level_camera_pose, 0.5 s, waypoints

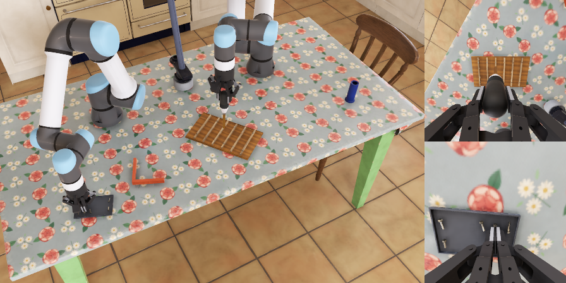R -520 1363 926, 0 100 0, -98 0 -19, 2. L 33 1097 1261, 0 100 -2, -89 1 45, 36. Camera 2151, -1 73 68, 100 1 0
R370841481500600500402500481002 L508774565500600498411501545036

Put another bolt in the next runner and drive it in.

R373829484501600496404500472000 L508774565500600498411501545026
